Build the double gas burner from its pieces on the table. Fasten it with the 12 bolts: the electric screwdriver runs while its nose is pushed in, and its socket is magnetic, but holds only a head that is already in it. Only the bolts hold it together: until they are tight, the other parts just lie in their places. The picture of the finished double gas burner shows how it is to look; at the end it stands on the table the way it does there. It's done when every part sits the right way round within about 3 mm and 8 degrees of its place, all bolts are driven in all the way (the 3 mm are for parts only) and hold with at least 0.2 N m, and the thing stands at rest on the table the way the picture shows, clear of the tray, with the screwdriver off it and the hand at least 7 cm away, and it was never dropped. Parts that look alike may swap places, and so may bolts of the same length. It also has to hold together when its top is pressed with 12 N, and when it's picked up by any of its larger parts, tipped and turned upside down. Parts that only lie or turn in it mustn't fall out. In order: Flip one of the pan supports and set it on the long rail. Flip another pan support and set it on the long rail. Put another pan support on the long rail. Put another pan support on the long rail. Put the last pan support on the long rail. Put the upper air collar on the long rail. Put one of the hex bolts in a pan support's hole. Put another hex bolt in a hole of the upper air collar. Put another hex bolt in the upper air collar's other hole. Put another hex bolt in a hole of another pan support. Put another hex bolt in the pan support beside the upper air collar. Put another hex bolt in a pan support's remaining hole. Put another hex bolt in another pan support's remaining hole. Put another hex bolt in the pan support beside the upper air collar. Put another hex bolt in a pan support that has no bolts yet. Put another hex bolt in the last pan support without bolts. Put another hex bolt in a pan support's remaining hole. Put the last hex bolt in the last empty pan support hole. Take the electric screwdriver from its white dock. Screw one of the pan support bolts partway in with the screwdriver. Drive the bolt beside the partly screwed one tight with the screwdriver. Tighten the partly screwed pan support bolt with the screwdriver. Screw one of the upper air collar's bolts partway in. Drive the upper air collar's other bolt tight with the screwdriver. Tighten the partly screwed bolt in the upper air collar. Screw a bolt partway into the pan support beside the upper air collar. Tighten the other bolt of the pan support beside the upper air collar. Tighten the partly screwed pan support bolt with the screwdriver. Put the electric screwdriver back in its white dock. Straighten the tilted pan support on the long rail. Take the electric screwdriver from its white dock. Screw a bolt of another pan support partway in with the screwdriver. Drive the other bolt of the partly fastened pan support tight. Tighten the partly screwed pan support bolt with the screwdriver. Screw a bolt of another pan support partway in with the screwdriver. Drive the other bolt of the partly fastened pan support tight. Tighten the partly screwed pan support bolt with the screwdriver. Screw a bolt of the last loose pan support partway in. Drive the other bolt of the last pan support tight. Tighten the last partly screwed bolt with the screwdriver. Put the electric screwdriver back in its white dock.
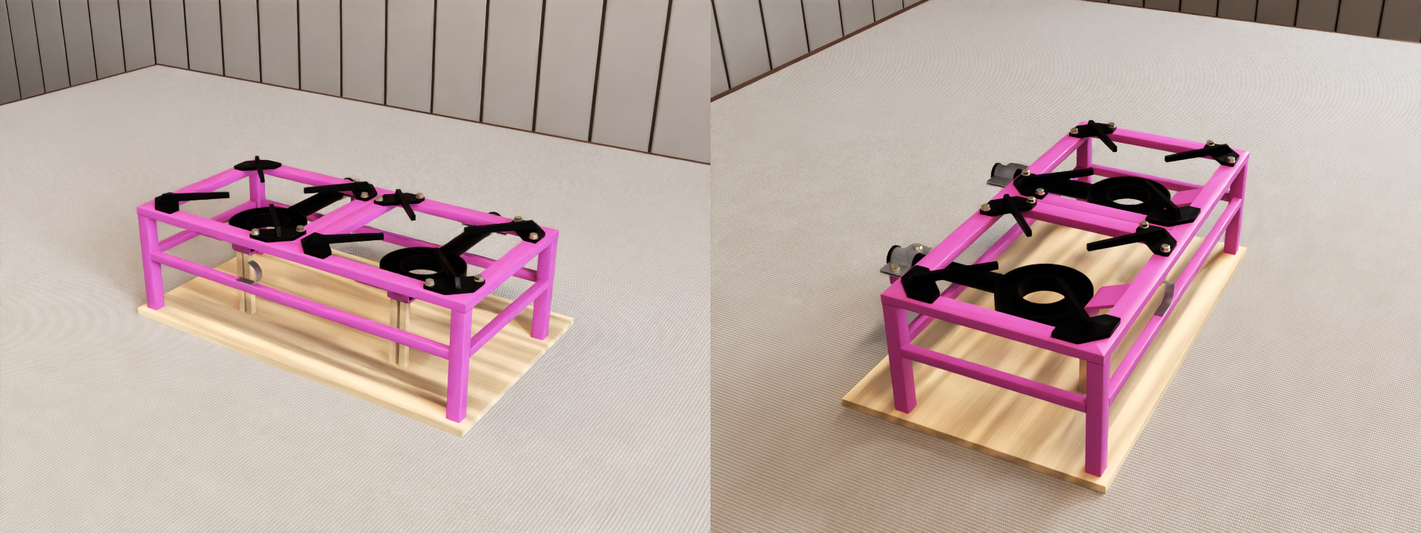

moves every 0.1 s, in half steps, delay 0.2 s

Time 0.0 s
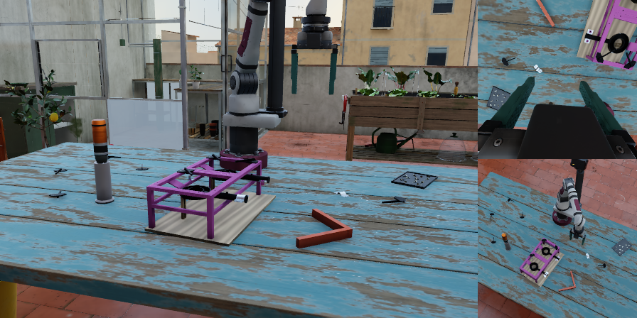C514 R549516508500600500403500525080

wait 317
R503504497499496498497
R514512492500484494508
R527522486501470487500
R538530481499458482497
R544536479498450478500
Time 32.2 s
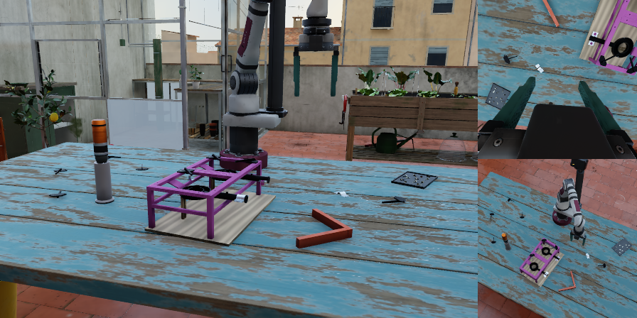C514 R551518506503600500401503517078

R546540479497448474500
R544544481494448471500
R543546482493450469497
R539548485491450469500
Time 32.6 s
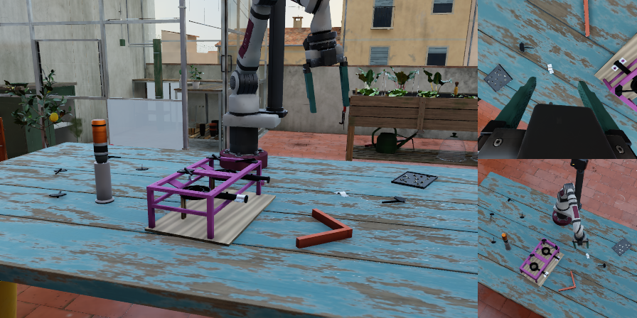C514 R560526502520598503404520480074

R540550487489450470497
R541554490487452468500
R542556494482452468497
R543558496480454468500
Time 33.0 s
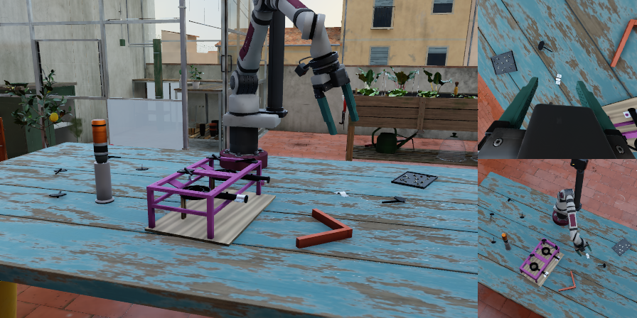C514 R569537499539592509425537445068

R542560501479456469497
R540562503475456470500
R543562504472458468497
R547560505470460467500
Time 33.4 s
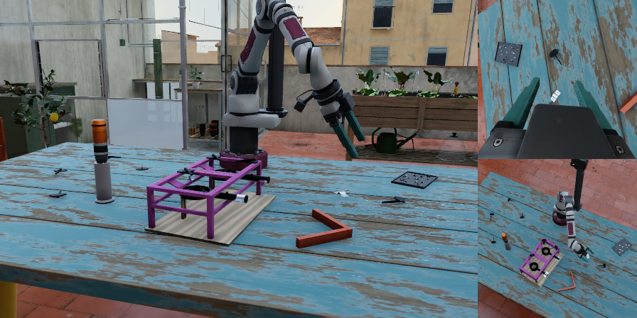C514 R579550498556582513459540418062

R550558508466462468497
R553554512463464471500
R554550516462464476497
R550546515465470481500
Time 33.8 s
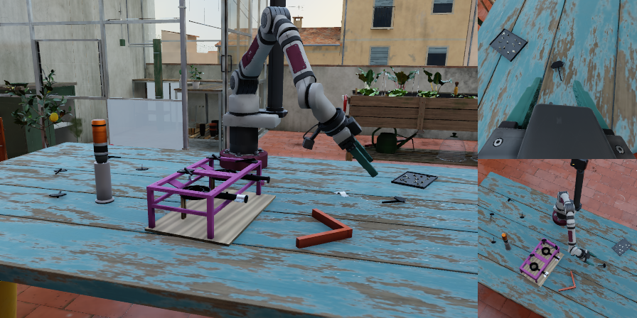C514 R589563500569571514495524403056

R540542509475478484497
R526532503485486490500
R511516501493494496497
R502504501
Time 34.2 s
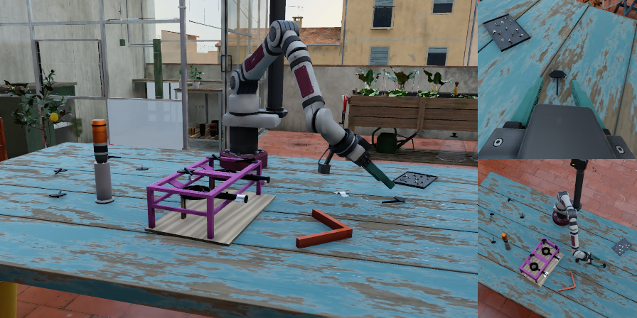C514 R599573502575564514517502401050

R500500500498502501497
hold
R500500500500500500497
hold
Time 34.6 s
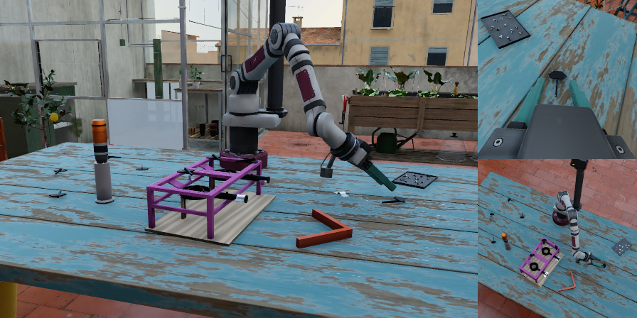C514 R600574502575564513518499402044

R500500500500500500497
hold
R500500500500500500497
hold
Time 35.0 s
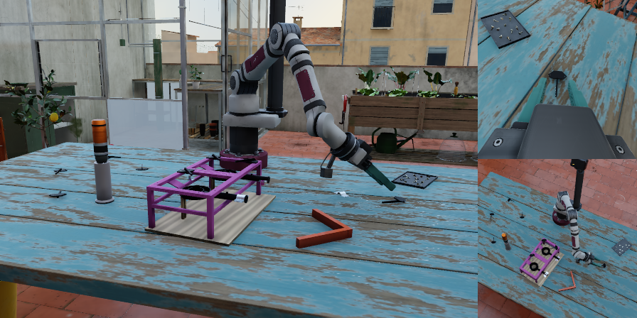C514 R600574502575564514518500402038

R500500500500500500497
hold
R500500500500500500497
hold
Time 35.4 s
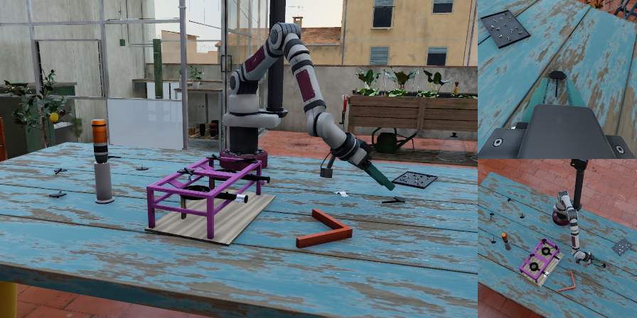C514 R600574502575564514518500402032

R500500500500500500497
hold
R500500500500500500497
hold
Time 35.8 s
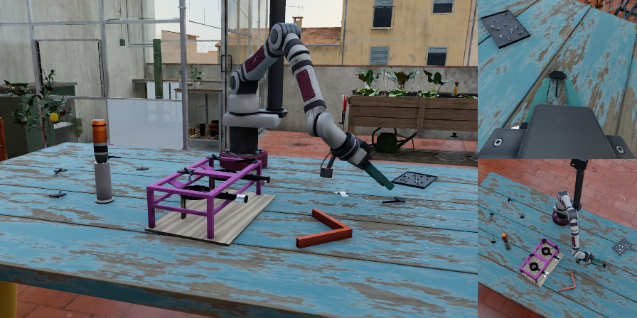C514 R600574502575564514518500402026

R500500500500500500497
hold
R499502498500500500497
R499514498
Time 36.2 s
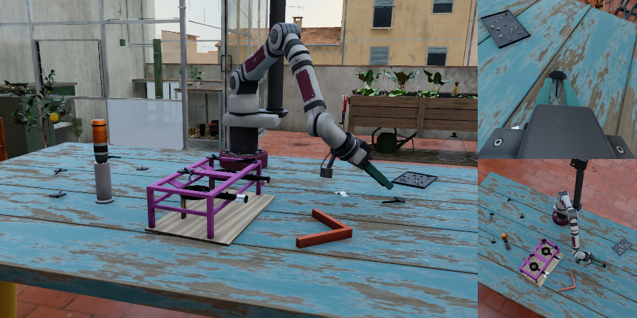C514 R600574502575564514518500402020

R497528497500500500497
R497528497
R498522499
R498520499
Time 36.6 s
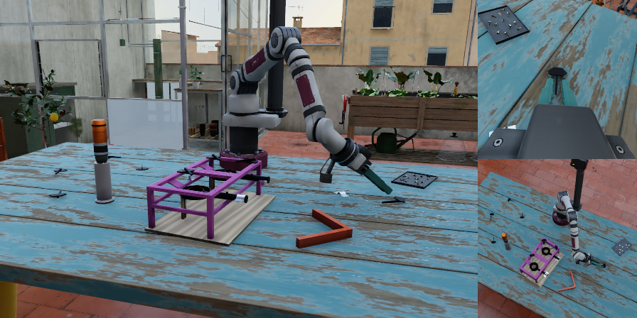C514 R599578501575564514518500402014

R498518499500498500500
R498518501
R501516502
hold
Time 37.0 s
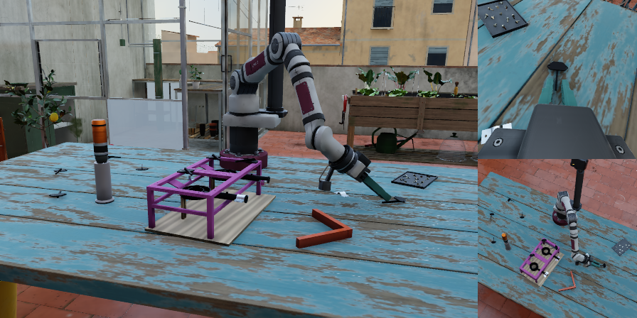C514 R599583501575564515519500402014

R500504500
R500504500
R501504502
R501504502
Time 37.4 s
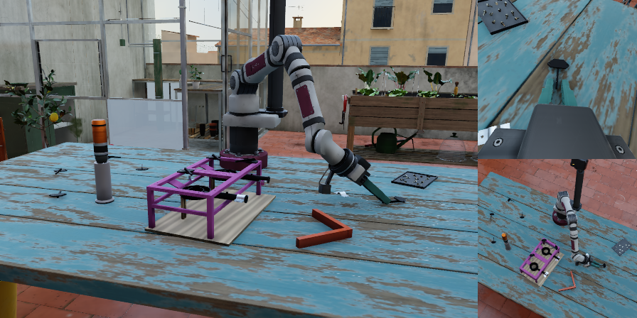C514 R599584501575564514519500402014

hold
R501504502500500500497
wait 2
R501504502500500500496
R501504502500500500508
